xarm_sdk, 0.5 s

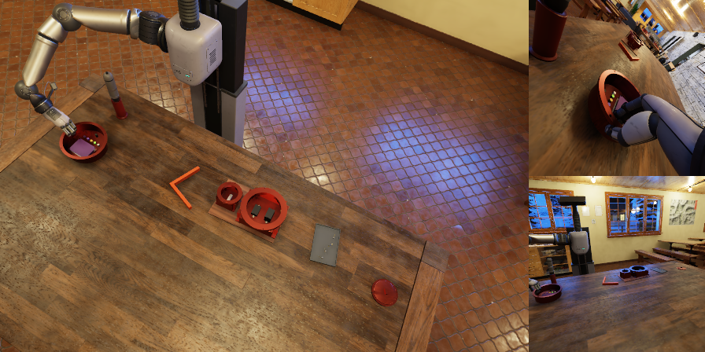R 449 -326 55, -9 1 -100, 11 99 0, 2, tips 13 34 103, 17 48 104, 4 49 104, -10 50 102. Base. Camera 883 651 1168, -50 -17 -85, -47 88 10
arm.set_servo_cartesian([448.7, -326.1, 55.3, 179.9, -5.4, 173.9])
arm.set_gripper_position(25)
arm.move_thumb(13.2, 33.9, 102.8)
arm.move_index(17.2, 48.4, 104.4)
arm.move_middle(3.8, 49.5, 103.9)
arm.move_ring(-10.5, 49.7, 102.2)
base.move(0.0, 0.0, 0.0)

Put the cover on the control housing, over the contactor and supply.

arm.set_servo_cartesian([452.1, -291.0, 108.5, 192.4, -5.0, 172.6])
arm.set_gripper_position(0)
arm.move_thumb(16.8, 59.3, 89.4)
arm.move_index(16.6, 31.8, 96.9)
arm.move_middle(3.8, 43.2, 101.6)
arm.move_ring(-10.3, 43.6, 100.2)
base.move(0.0, -0.1, 0.0)
